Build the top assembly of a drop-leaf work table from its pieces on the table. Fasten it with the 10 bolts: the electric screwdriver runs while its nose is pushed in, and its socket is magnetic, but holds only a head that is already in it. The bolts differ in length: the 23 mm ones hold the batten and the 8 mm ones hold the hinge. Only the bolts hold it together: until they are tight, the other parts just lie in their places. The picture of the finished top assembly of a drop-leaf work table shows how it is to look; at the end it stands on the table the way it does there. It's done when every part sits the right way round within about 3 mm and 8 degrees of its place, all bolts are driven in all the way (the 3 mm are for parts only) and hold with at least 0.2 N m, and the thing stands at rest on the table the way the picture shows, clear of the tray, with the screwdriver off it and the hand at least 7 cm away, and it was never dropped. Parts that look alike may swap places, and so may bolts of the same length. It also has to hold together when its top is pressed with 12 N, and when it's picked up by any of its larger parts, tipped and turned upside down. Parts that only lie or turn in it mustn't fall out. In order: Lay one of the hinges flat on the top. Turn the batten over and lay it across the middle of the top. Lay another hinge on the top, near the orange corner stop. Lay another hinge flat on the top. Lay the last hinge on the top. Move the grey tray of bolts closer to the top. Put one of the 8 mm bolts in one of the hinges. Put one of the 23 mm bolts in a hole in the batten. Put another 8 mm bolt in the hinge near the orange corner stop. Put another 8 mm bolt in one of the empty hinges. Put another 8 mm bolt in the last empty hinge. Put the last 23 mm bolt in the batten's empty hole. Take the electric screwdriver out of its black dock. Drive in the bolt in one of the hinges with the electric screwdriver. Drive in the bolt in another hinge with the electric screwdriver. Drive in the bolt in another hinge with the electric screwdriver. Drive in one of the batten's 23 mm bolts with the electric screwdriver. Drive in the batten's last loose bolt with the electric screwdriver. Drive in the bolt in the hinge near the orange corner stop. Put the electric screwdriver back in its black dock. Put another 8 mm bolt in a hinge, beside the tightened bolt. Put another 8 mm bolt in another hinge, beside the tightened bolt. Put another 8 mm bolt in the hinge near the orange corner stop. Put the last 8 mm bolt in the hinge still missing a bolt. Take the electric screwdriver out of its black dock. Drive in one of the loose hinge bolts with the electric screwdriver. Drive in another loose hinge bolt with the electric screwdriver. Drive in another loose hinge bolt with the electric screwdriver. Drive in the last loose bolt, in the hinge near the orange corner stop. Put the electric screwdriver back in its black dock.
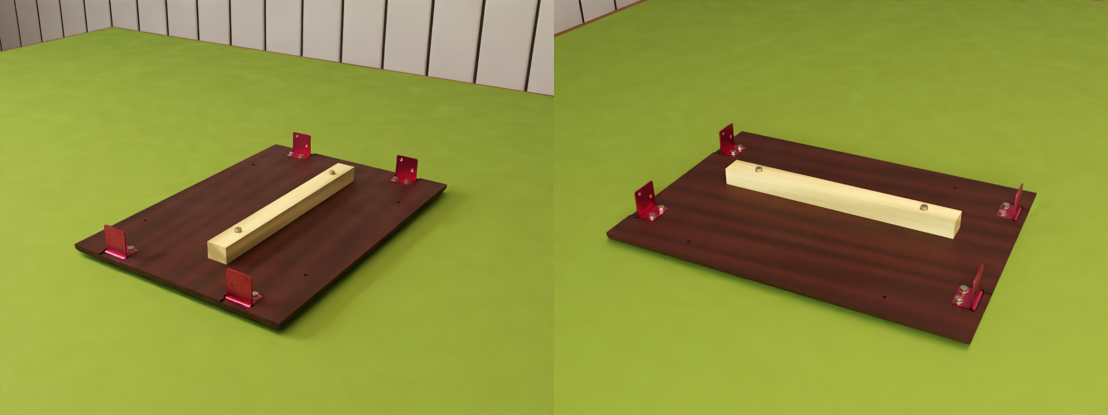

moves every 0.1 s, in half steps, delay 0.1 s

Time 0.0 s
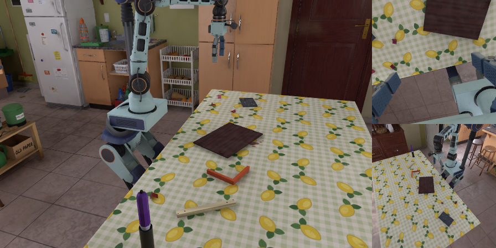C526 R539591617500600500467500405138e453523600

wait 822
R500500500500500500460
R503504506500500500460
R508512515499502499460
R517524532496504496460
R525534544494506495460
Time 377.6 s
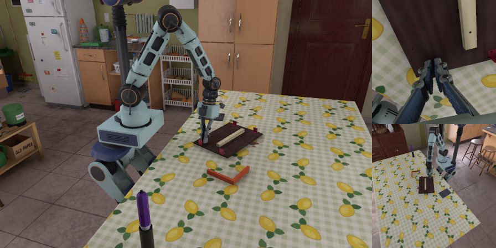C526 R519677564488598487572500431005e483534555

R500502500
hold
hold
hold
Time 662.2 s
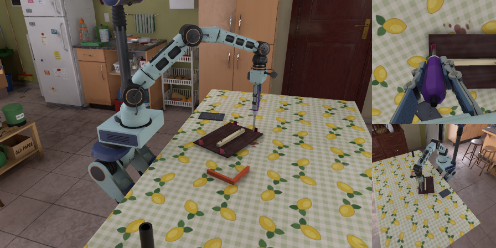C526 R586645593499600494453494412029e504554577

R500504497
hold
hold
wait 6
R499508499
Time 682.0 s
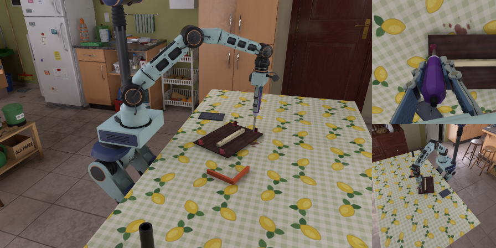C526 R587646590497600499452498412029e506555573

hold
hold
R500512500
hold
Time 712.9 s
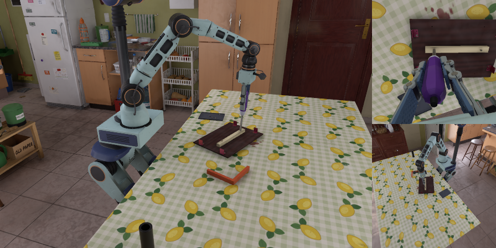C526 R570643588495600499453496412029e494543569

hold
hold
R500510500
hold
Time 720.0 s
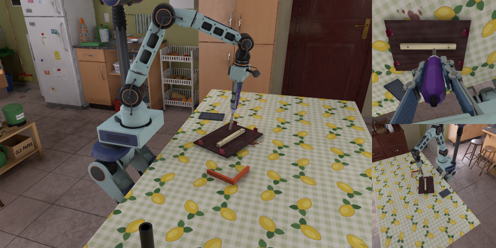C526 R552630564493600506452502412029e478532557

R439520466488500489500
R467526480494498495500
R490524493
R500514500
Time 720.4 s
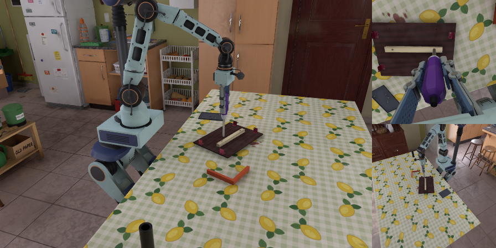C526 R541635558502600499453500412029e461526557

hold
hold
hold
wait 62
R500498500499502501500
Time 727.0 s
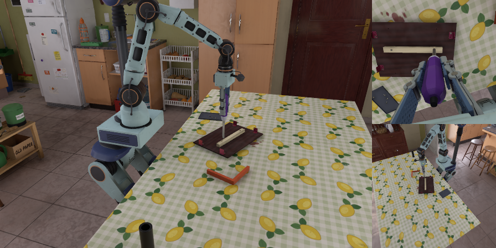C526 R542636558501600499453500412029e462526557

R504504504499502507500
R510510507498500511500
R512514508499500513500
R510512507499502513500
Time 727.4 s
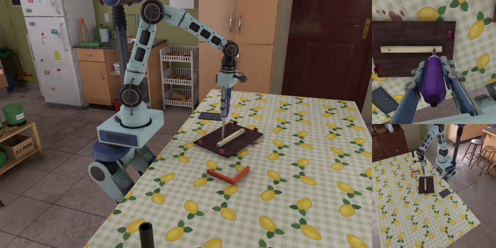C526 R543637559495600498453496412029e467527557

R506506505
R503500503499500501500
hold
hold
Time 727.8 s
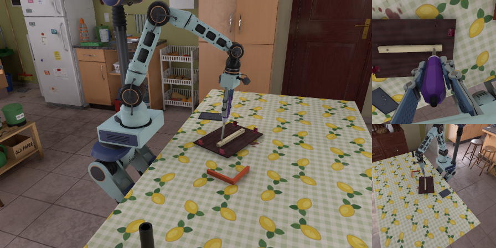C526 R544639560490599497452493412029e473529558

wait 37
R500502500
R500504500
R500504500
R500504500
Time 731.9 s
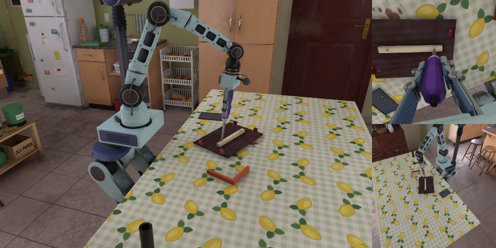C526 R544640560490599497452493412029e473529558

hold
R500502500
hold
hold
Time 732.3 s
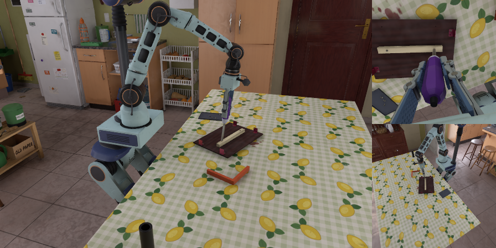C526 R544640560490599497452493412029e473530558

hold
hold
hold
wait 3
R499500499
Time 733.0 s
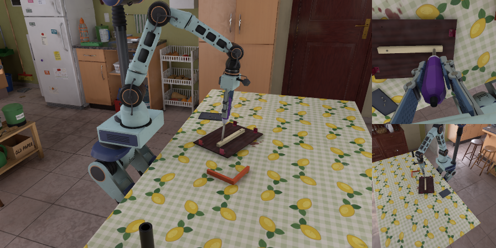C526 R544640560490600497452493412029e473530558

R499506499
R499510499
R499512499
R499512499
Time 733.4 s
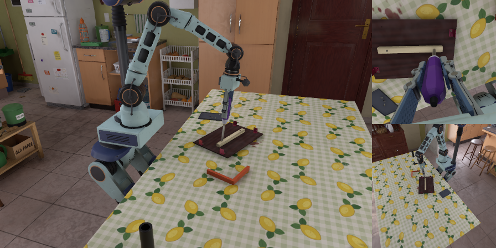C526 R544641560491600497452493412029e473530558

hold
hold
hold
hold
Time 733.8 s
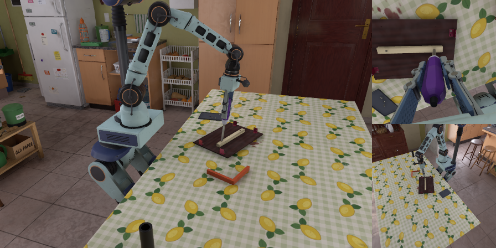C526 R544642560491600498452493412029e474530558

R497510500
hold
hold
hold
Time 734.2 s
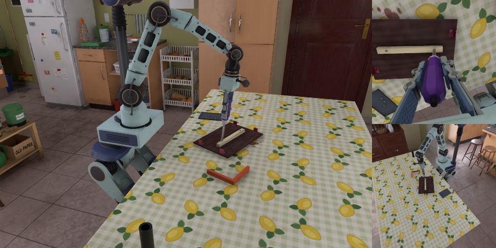C526 R544642560491600498452493412029e473530558

R499510499
hold
hold
hold
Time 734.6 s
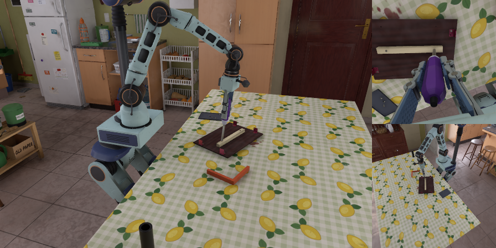C526 R544642560491600498452493412029e474530558

hold
R497510500
hold
R499510499
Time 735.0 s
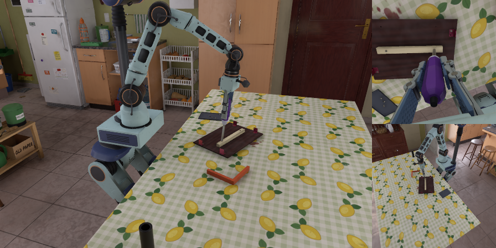C526 R544642560491600498452493412029e474530558

hold
hold
hold
R497510500
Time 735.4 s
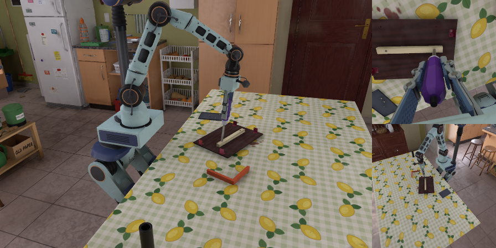C526 R544642560490600498452493412029e474530558

hold
R499510499
R499510499
hold
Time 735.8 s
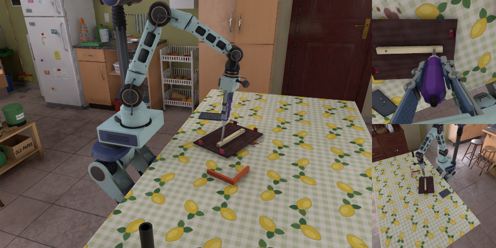C526 R544642560491600497452493412029e474530558

hold
R497510500
hold
R499510499
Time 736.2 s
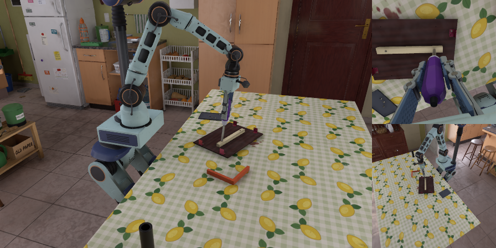C526 R544642560490600498452493412029e474530558

R499510499
hold
hold
R497510500
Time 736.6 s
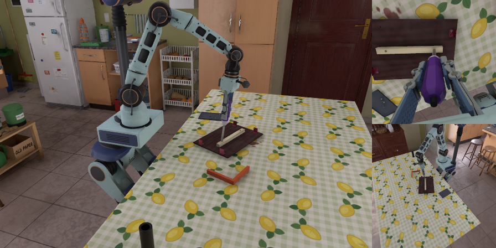C526 R544643560490600498452493412029e474530558

hold
R499510499
R499510499
hold
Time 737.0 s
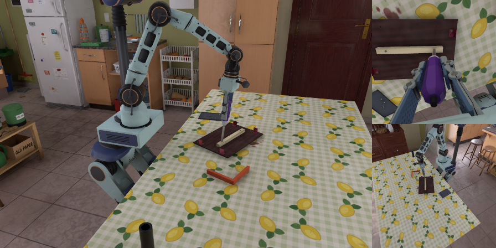C526 R544643560491600497452493412029e474530558

hold
hold
R497510500
hold
